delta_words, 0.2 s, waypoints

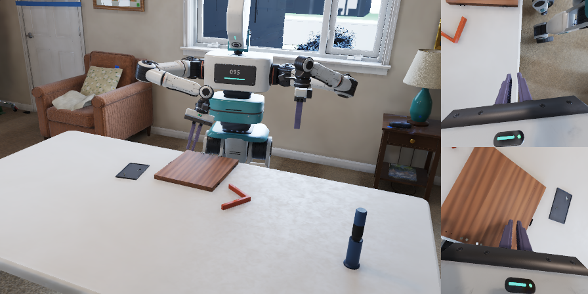R -115 678 1672, -26 93 -28, -97 -25 7, 11. L 342 532 1599, -1 100 0, 21 0 98, 16. Base. Camera 767, 1 37 93, 100 -3 0

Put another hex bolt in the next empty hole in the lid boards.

R left 84 down 20 near 17 tipnear 21 cw 18 tipleft 4 L left 1 tipaway 0 B500500500
